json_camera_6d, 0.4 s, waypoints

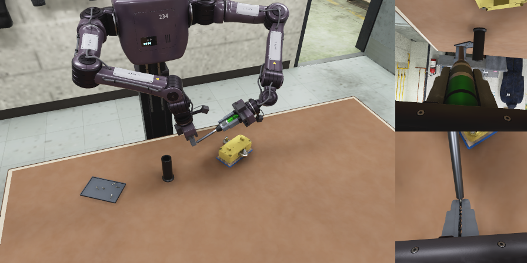R -19 44 1293, 24 69 69, 31 62 -72, 2. L 103 -26 1286, -85 52 8, 31 62 -72, 29. Base. Camera 1736, -1 -76 -65
{"right": {"position": [-0.019, 0.044, 1.293], "rotation": [0.920, -0.386, 0.066, 0.311, 0.617, -0.723], "gripper": 0.002}, "left": {"position": [0.103, -0.026, 1.286], "rotation": [0.425, 0.591, 0.685, 0.308, 0.617, -0.724], "gripper": 0.029}, "base": [0.000, 0.000, 0.000]}

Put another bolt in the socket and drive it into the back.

{"right": {"position": [-0.016, 0.041, 1.293], "rotation": [0.917, -0.395, 0.060, 0.313, 0.616, -0.723], "gripper": 0.000}, "left": {"position": [0.101, -0.025, 1.286], "rotation": [0.420, 0.595, 0.686, 0.307, 0.618, -0.724], "gripper": 0.000}, "base": [0.000, 0.000, 0.000]}
